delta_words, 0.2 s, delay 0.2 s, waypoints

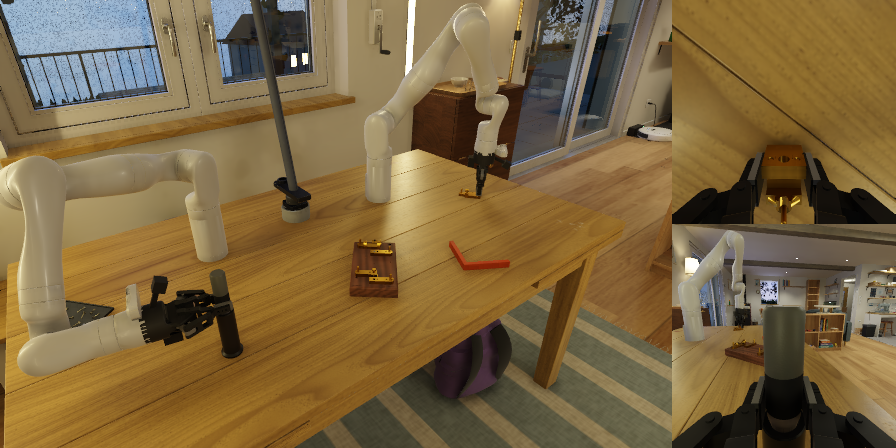R -259 550 682, 91 -1 42, 42 -1 -91, 31. L 521 648 1451, 0 100 1, -29 1 -96, 35. Camera 687, -1 48 88, 100 3 0

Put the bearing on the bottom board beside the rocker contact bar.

R right 0 tipaway 0 close 10 L left 5 up 29 near 6 cw 1 close 10
